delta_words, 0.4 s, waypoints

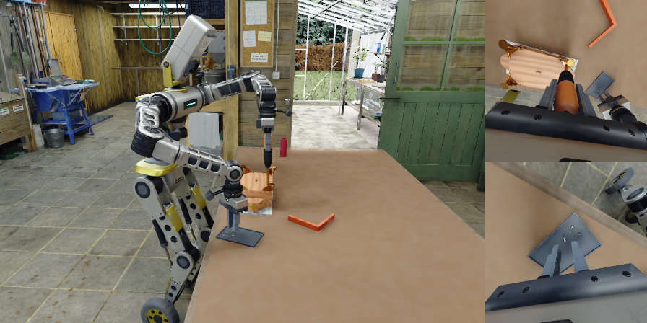R -33 602 1052, 0 100 0, -59 0 81, 22. L 102 380 1287, 3 100 -8, -7 -8 -99, 34. Base. Camera 646, 0 32 95, 100 0 0

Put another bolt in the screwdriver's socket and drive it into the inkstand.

R right 1 tipaway 0 L down 10 tipaway 0 close 10 B500500500
